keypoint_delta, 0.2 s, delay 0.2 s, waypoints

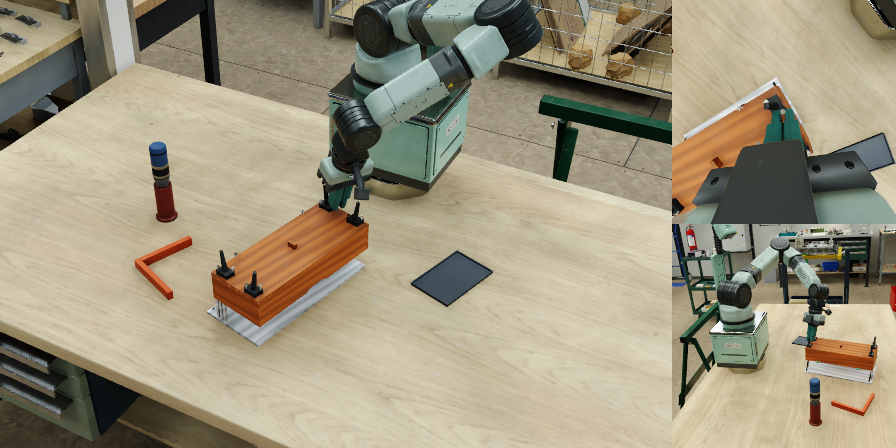R 4 1095 1516, -16 95 27, 88 1 48, 6. Camera 1239, 0 61 80, 100 0 0

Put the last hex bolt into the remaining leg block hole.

R501500500494500497502501502
